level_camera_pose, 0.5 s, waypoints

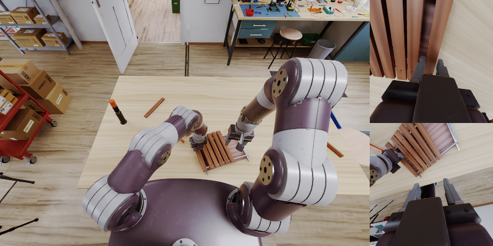R 234 670 329, 0 100 0, 99 0 -16, 60. L 76 910 414, 0 100 -2, -95 -1 -30, 31. Base. Camera 1723, 0 83 55, 100 0 0
R559668332500600500599500484060 L519727354500600498405499470031 B500500500

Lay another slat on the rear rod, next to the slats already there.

L518723349500600499434499425031
